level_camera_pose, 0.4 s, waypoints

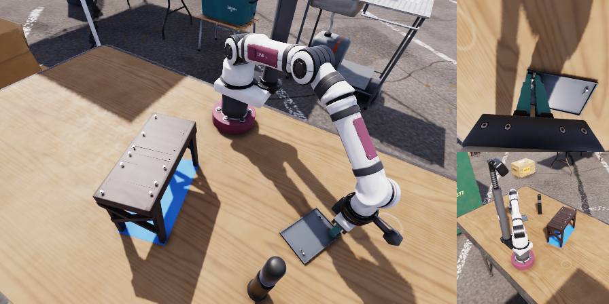R 335 602 247, 11 99 8, -80 14 -58, 6. Camera 619, 5 76 65, 100 -7 0
R584651312511599508420514442006

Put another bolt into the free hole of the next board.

R583650312511599508420514442003
